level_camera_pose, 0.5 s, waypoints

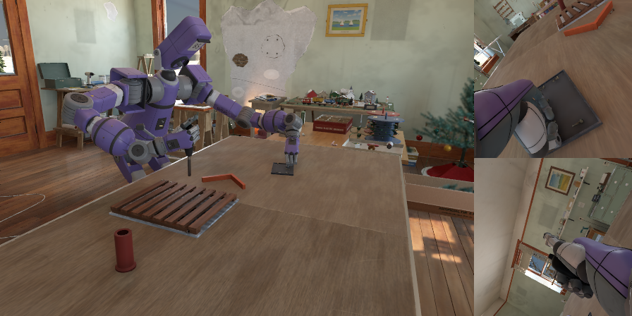R -129 232 1147, 60 -31 74, 75 -10 -65, 0, tips 66 95 79, 21 34 77, 5 29 65, -11 29 62. L 243 478 1432, 0 100 0, 13 0 99, 0, tips 17 -36 106, 18 -58 107, 6 -44 74, -10 -41 66. Base. Camera 1237, 1 29 96, 100 -2 0
R468558537560469574575490435000t500500500i500500500m500500500r500500500 L561620608500600500513500599000t500500500i500500500m500500500r500500500 B500500500

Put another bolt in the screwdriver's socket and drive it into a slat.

Rt497501500i500500496m500501497r500502499 Li500500501m500501499
